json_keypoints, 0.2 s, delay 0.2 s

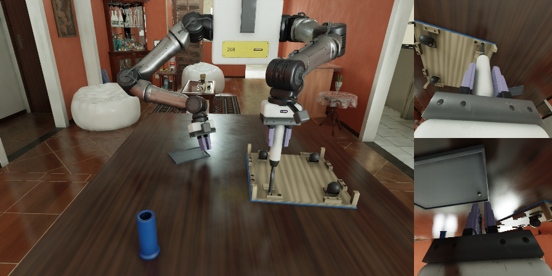R 380 -172 40, 38 22 -90, -50 86 1, 9. L 668 24 198, 3 -1 -100, 0 -100 1, 30. Base. Camera 1295 -159 466, -92 -1 -39, -1 100 1
{"right": {"points": [334.5, -199.4, 148.2, 386.9, -185.1, 40.2, 372.2, -159.8, 40.4]}, "left": {"points": [663.9, 25.2, 318.1, 667.6, -0.7, 198.3, 667.5, 49.0, 197.9]}, "base": [0.0, 0.0, 0.000]}

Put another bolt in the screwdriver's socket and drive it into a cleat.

{"right": {"points": [335.1, -199.4, 148.4, 387.6, -185.2, 40.4, 372.7, -159.6, 40.6]}, "left": {"points": [664.0, 24.6, 316.0, 667.8, 13.0, 196.1, 667.7, 34.1, 195.9]}, "base": [0.0, -0.1, 0.000]}
